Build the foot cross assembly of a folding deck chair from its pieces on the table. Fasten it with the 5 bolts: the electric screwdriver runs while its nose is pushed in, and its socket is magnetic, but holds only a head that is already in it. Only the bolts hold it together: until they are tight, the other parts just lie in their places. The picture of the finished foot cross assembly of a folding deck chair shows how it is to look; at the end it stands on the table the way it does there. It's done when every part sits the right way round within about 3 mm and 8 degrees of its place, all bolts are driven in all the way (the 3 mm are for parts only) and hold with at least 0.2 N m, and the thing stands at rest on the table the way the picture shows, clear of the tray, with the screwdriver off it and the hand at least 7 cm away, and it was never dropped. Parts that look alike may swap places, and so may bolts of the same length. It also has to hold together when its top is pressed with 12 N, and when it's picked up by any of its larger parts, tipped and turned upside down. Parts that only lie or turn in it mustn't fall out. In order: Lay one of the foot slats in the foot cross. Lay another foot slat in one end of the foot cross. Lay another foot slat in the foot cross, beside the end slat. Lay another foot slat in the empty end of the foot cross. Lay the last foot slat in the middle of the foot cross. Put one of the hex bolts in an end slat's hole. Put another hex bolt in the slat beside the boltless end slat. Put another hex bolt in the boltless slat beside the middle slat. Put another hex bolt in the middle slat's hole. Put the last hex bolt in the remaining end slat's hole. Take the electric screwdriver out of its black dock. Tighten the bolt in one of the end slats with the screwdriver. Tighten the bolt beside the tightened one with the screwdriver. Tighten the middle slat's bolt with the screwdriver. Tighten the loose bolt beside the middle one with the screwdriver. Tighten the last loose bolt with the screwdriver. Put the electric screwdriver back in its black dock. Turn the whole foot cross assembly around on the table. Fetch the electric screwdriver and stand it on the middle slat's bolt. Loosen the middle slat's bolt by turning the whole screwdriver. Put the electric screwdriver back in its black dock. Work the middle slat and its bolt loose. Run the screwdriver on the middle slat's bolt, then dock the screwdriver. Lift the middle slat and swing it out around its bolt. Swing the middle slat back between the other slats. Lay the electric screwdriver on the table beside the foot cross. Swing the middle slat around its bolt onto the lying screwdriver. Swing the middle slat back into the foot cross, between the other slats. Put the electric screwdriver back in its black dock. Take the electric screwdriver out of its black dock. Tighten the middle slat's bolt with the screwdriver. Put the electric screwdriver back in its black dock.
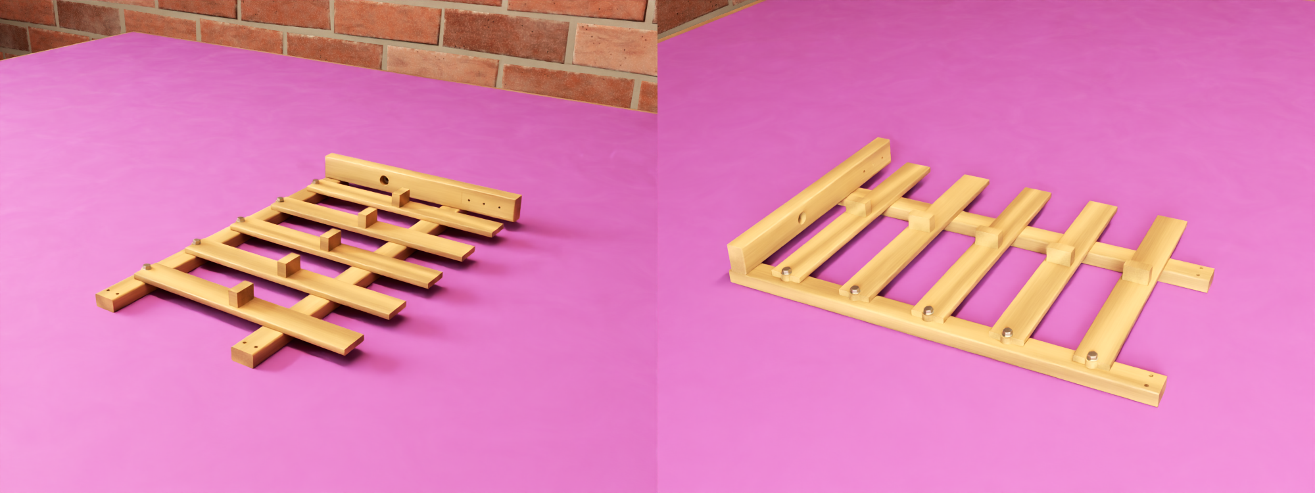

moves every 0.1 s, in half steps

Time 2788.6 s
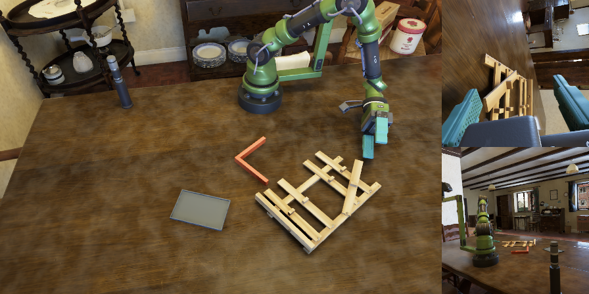C548 R609664393479530407494404471094e585578448

R501488501501500499500
R501488501
R500490500
R500494500
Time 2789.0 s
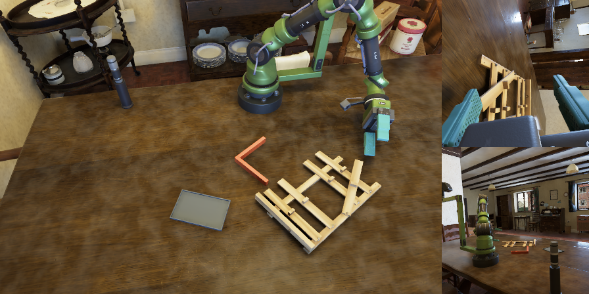C548 R609661393479530407493405471094e583576449

R500496500
R500496500
R500496500
hold
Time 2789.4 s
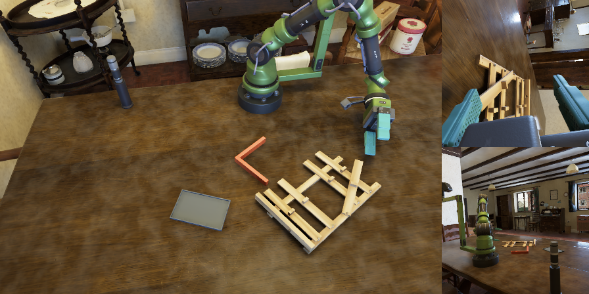C548 R609660393479530407493405471094e582576449

R499500501
hold
hold
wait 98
R500496500
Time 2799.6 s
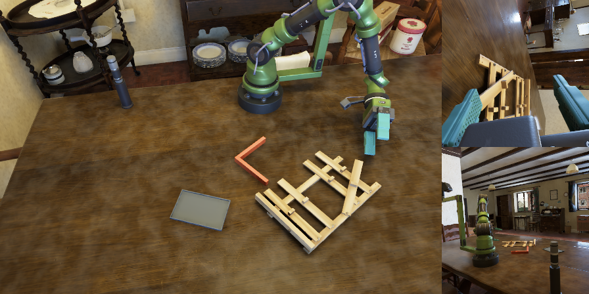C548 R609660393479530407493405471094e582576449

R500490500503500500500
R499488496
R497488491504500499500
R492494486511500498500
